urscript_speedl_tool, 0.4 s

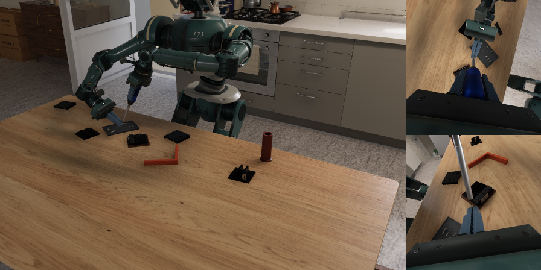R -366 728 1570, 76 57 -33, -42 4 -91, 2. L -287 576 1519, -39 88 26, 42 -8 90, 35. Base. Camera 1551, 0 45 89, 100 0 0

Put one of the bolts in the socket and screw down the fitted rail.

speedl(in_tool([0.002, 0.004, 0.000, 0.01, 0.03, 0.08]), a=5) # right
rq_move(254) # right
speedl(in_tool([0.000, 0.000, 0.000, 0.00, 0.00, 0.00]), a=5) # left
rq_move(255) # left
set_base([0.000, 0.000, 0.000])
